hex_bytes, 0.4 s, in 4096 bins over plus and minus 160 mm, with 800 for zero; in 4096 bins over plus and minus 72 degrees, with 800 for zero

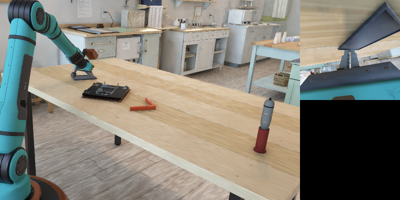R -350 506 1917, 29 66 70, -92 0 38, 7. Base. Camera 1297, 2 32 95, 100 -7 0

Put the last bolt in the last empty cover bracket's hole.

77B73672879C8CD796FFF800800800
